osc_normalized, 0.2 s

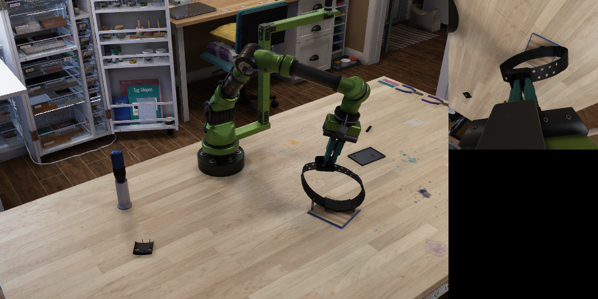R 432 100 970, -15 -17 -97, 65 73 -23, 10. Camera 1307 -844 1757, -72 47 -52, 56 83 -3

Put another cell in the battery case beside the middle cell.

[0.001, -0.002, -0.029, 0.000, 0.000, 0.000, 0.83]
